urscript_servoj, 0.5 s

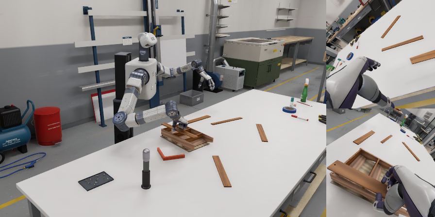R joints -8 52 24 110 92 -92 -37, 384 -381 96, -14 15 -98, 62 78 3, 16, tips 17 26 107, 17 69 108, 6 45 63, -10 43 56, -22 42 51. L joints 29 66 -12 118 71 -80 12, 500 340 202, 0 0 -100, -94 35 0, 96, tips 15 12 123, 21 -106 124, 4 -106 125, -13 -107 122, -28 -104 102. Torso joints 631. Base. Camera 619 -2015 815, -19 93 -33, 98 21 3
servoj([-0.1471, 0.9099, 0.4171, 1.9280, 1.6108, -1.6014, -0.6533]) # right
rq_move(212) # right
set_thumb([0.017, 0.026, 0.107]) # right
set_index([0.017, 0.069, 0.108]) # right
set_middle([0.006, 0.045, 0.063]) # right
set_ring([-0.010, 0.043, 0.056]) # right
set_little([-0.022, 0.042, 0.051]) # right
servoj([0.5144, 1.1574, -0.2106, 2.0557, 1.2407, -1.3965, 0.2176]) # left
rq_move(0) # left
set_thumb([0.015, 0.012, 0.123]) # left
set_index([0.021, -0.106, 0.124]) # left
set_middle([0.004, -0.106, 0.125]) # left
set_ring([-0.013, -0.107, 0.122]) # left
set_little([-0.028, -0.104, 0.102]) # left
set_torso([0.631])
set_base([0.000, 0.000, 0.0000])

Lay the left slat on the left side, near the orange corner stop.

servoj([-0.1670, 0.8754, 0.3671, 1.8804, 1.5803, -1.5754, -0.7061]) # right
rq_move(252) # right
set_thumb([0.019, 0.043, 0.099]) # right
set_index([0.020, 0.054, 0.101]) # right
set_base([0.000, 0.000, 0.0001])
